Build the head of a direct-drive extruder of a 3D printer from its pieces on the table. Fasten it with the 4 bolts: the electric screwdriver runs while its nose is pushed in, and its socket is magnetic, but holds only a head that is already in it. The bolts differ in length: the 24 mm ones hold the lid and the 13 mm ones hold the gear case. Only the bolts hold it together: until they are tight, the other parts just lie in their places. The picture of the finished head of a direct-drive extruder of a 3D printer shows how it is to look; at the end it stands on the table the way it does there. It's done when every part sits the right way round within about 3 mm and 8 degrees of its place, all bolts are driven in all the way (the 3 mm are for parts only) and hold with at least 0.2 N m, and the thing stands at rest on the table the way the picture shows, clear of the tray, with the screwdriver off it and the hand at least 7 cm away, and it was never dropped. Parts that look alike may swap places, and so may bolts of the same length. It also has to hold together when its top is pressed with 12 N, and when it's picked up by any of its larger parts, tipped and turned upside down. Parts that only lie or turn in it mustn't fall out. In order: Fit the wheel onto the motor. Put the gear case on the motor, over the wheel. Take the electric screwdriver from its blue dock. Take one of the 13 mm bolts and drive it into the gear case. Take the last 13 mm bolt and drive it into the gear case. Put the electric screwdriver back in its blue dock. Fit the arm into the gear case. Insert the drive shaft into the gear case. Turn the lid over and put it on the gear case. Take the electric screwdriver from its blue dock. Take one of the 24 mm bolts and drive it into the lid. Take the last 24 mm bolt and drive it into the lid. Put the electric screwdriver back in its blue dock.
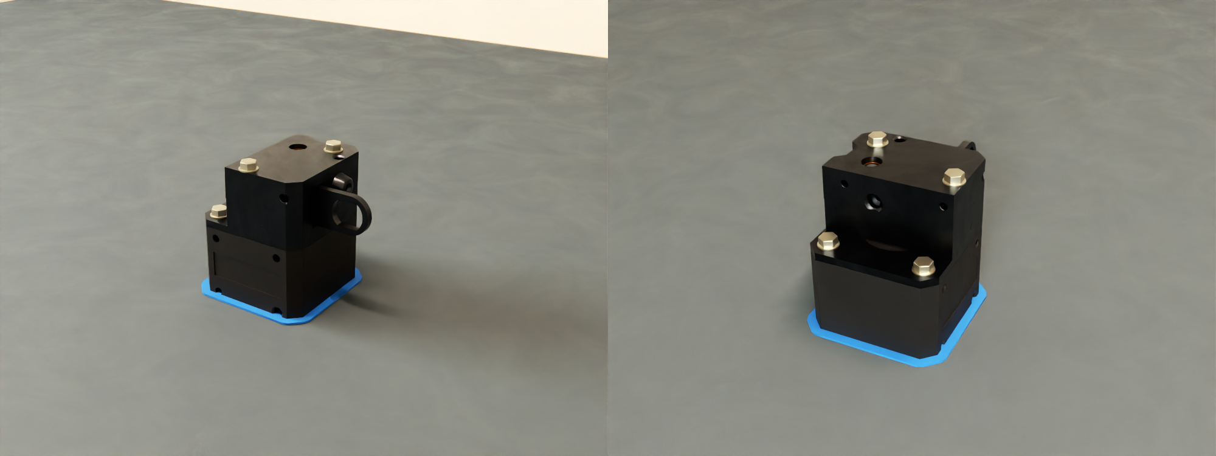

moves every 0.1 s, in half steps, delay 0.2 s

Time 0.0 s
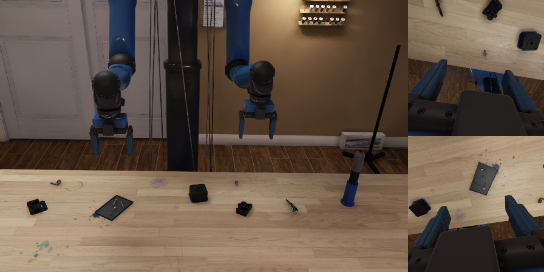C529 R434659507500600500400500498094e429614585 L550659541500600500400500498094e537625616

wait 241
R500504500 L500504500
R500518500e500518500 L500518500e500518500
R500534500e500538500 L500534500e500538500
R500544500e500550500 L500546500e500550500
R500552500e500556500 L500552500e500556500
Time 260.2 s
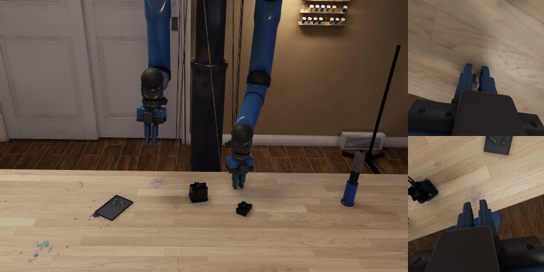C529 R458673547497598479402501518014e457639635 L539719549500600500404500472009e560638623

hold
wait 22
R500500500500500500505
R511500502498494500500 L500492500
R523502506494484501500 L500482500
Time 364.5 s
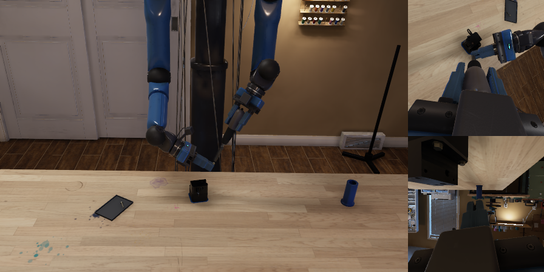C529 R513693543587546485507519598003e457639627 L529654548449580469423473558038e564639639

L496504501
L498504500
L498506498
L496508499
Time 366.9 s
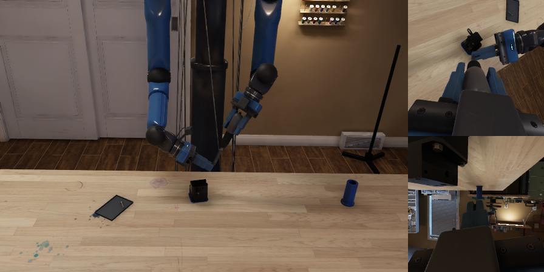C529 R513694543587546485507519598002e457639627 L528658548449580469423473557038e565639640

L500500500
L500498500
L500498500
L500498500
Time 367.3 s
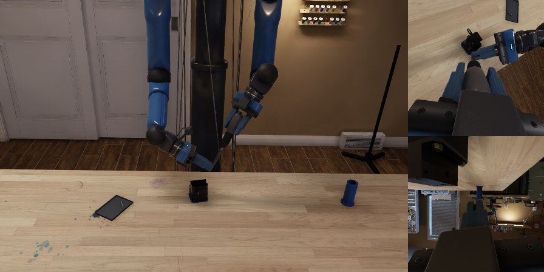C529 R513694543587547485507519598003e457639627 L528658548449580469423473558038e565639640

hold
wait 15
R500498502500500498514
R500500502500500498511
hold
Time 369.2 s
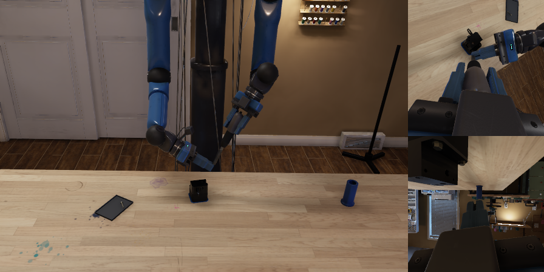C529 R513693543587546485507519598003e457639627 L528657548449580469423473558038e565639639

R500498500
hold
hold
hold
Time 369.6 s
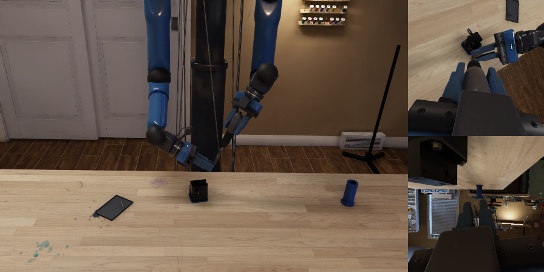C529 R513693543588546485507519598014e457639627 L528657547449580469423473558038e565639639

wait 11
R490494502 L502494502
R476488504 L502490502
R460486501491496508500 L505486503
R446486493478492516505 L507484505
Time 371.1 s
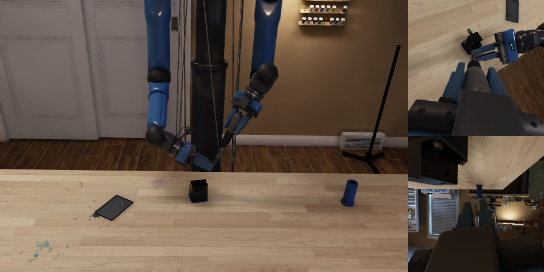C529 R512693543588546485507519598014e457639627 L528657547449580469423473558038e565639639

R442490484468488524500 L507482505
R443498477460484529503 L507482503
R443502473457482534500 L501484496502500498500
R443504473457480536500 L492486489503500493500
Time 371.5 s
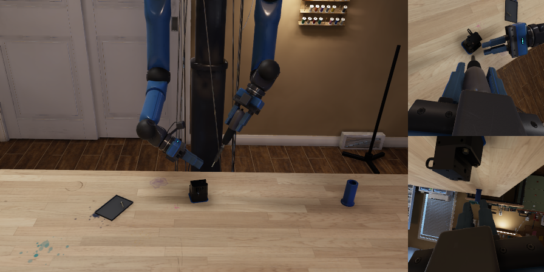C529 R502690541583552482499534594019e456639629 L529654548449580469423473558038e564639639

R441504474460478537500 L483494485503500491500
R438502472462476539500 L477502482503500491500
R438502472464474539500 L472506480504500489500
R438504472466474540500 L470506477506500487500
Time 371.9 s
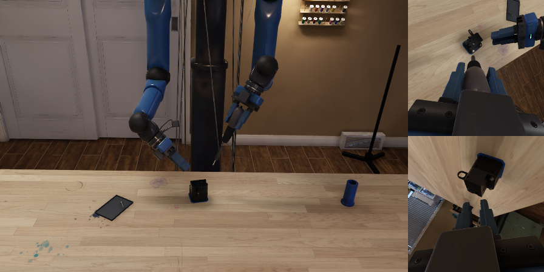C529 R489691535571566474473559577017e456639629 L528652546452583471422475557038e564639634

R439508474471472542500 L470506477504498487500
R439510474475470543504 L472504477504498487500
R439516476479466542500 L472504477506496487500
R439524476483462544500 L472504477506496487500
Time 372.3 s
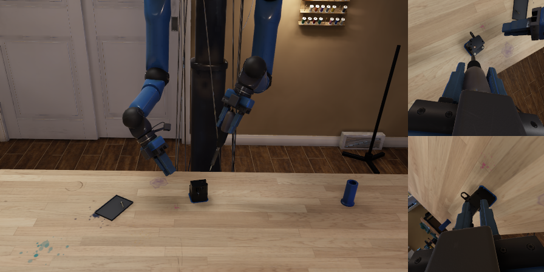C529 R475692529555577469441563551017e455639626 L521654541461588474419481556038e561638626

R439530478489460542500 L472504477504496487500
R439530478495460541500 L472504477504496487500
R438530480499458541500 L474504478504496487500
R438530480501456540500 L474504480504494487500
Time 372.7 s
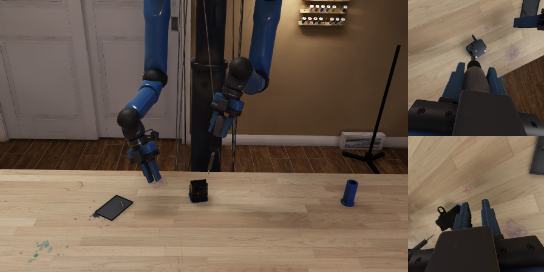C529 R462697524537588471413544522021e454638619 L515655535471593476416487553038e556636616

R440530482506454535500 L477504484504494487500
R442528482512454532504 L481504485504496489500
R445524485515456530500 L486502488503496491500
R451522488519460525500 L486500492503498493500
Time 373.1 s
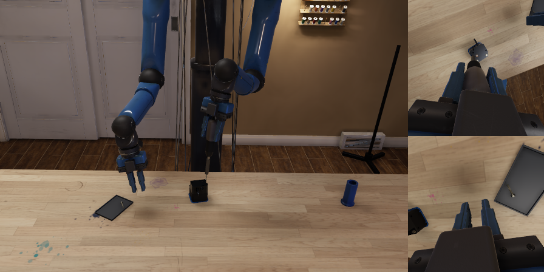C529 R448705519518596481402517490021e452634608 L509657531482596479413494549038e551633609

R462516492517470517500 L491500495501498496500
R475510494512480512504 L495502497
R486504498507488507497 L498500498500500498500
hold
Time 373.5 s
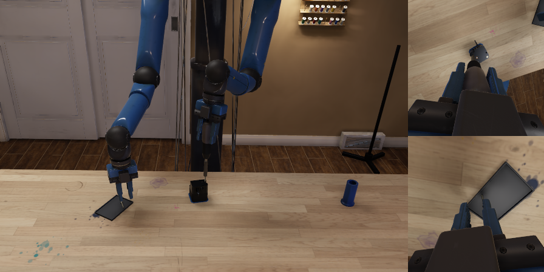C529 R437710516504600496407502462025e449628593 L506658528488597481412498547038e547631605

R500498500
R500498500500500500507
hold
hold
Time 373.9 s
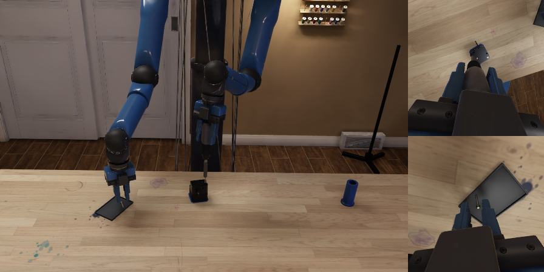C529 R435710515501600500410501457022e448626590 L506658528489597481412499547038e547631605

hold
hold
R500500502
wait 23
L500498502
L498500502
L499502504
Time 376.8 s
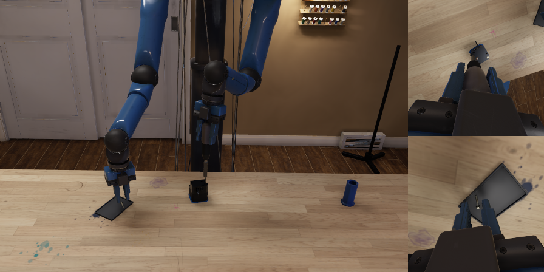C529 R435710515501600500410501457022e448626590 L506658528489597481412499547038e547631605

L499504504
L500502502
L500502500
L500502498
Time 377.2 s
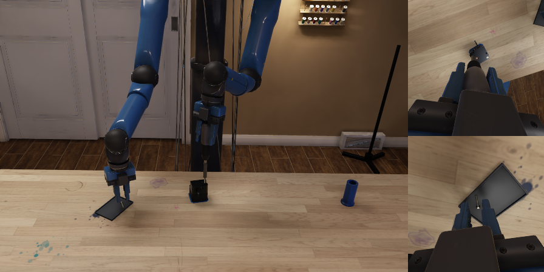C529 R435710515501600500410501457022e448626590 L506660529489597481412499547038e547631606

hold
L498500500
L498500500
L500500500
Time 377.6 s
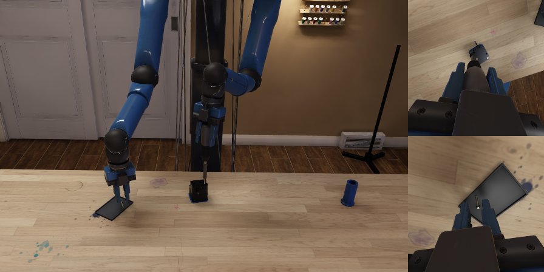C529 R435710515501600500410501457022e448626590 L506660528489597481412499547038e547631606

hold
L500500500
hold
hold
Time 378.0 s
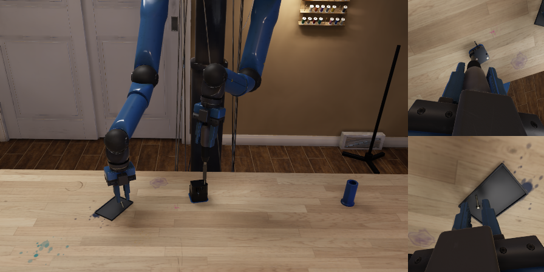C529 R435710515501600500410501457022e448626590 L506661528489597481412499547038e547631605

L500498502
L500500502
hold
L500502502
L500504502
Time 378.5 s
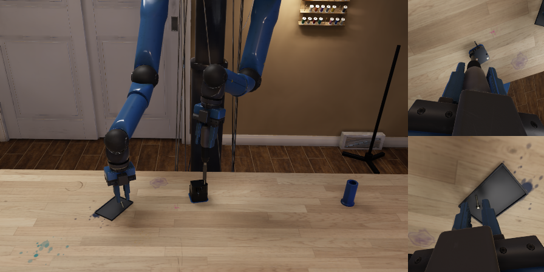C529 R435710515501600500410501457022e448626590 L506661528489597481412499547038e547631606

L500504502
L500504500
L500504500
L500502502
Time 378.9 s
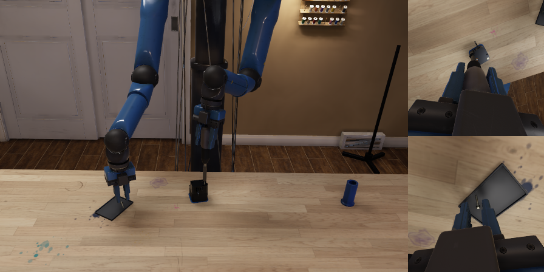C529 R435710515501600500410501457022e448626590 L506663528489597481412499547038e547631606

hold
hold
hold
hold
hold
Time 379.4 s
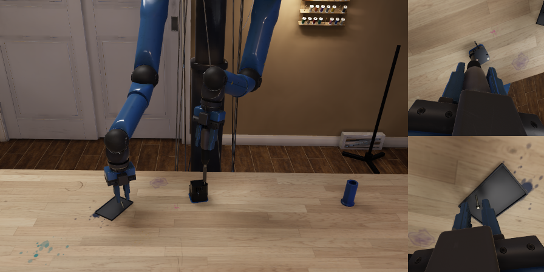C529 R435710515501600500410501457022e448626590 L506664528489597481412499547038e547631606

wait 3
L500498500
L500502500
L500508500
L500512502
L500512502
L500514502
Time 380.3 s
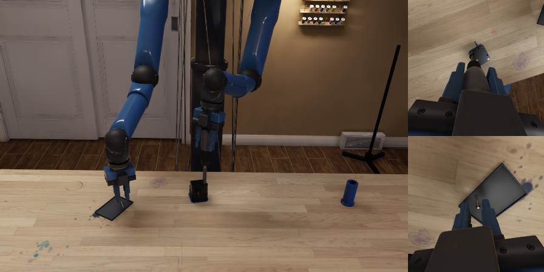C529 R435710515501600500410501457022e448626590 L506665528489597481412499547038e547631607

L500510500
hold
hold
L500510500
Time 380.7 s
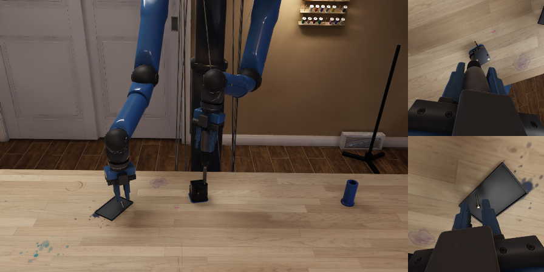C529 R435710515501600500410501457022e448626590 L506666528489597481412499547038e548632607

L500512500
hold
hold
L500512500
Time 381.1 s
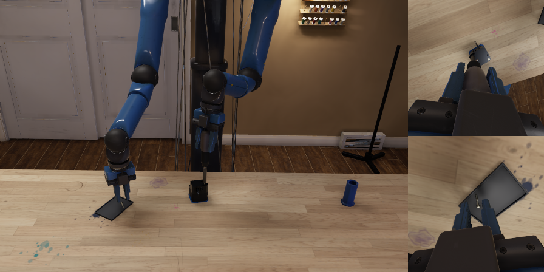C529 R435710515501600500410501457022e448626590 L506666528489597481412499547038e547632607

hold
L500512500
hold
L500512500
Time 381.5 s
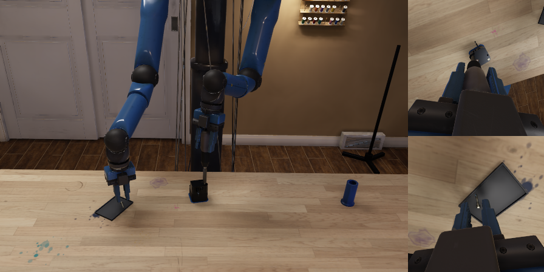C529 R435710515501600500410501457022e448626590 L506666528489597481412499547038e547632607

hold
L500512500
hold
L500512500
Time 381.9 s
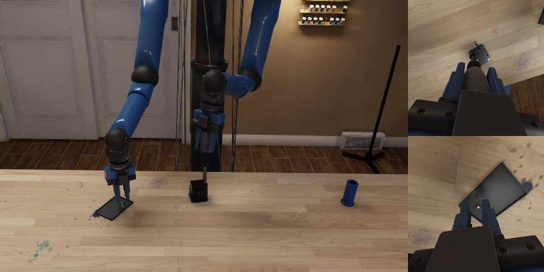C529 R435710515501600500410501457022e448626590 L506666528489597481412499547038e547632607

hold
L500512500
hold
L500512500
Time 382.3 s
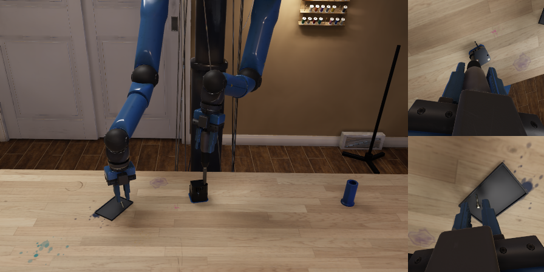C529 R435710515501600500410501457022e448626590 L506666528489598481412499547038e547632607

hold
L500514500
hold
L500512500
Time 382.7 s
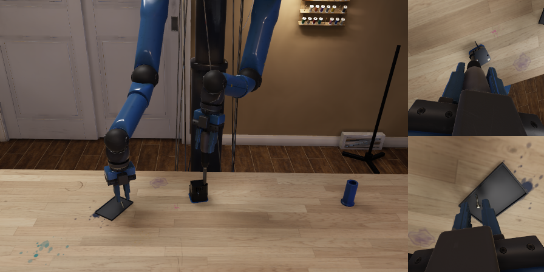C529 R435710515501600500410501457022e448626590 L506667528489598481412499547038e547632607

hold
hold
L500512500
hold
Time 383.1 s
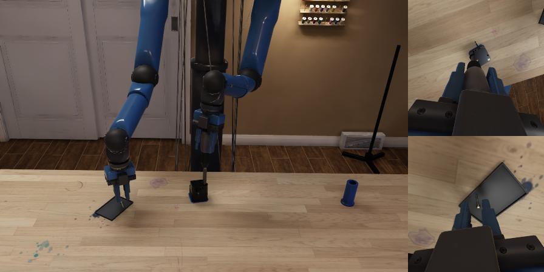C529 R435710515501600500410501457022e448626590 L506667528489598481412499547038e547632607

hold
hold
L500512500
hold
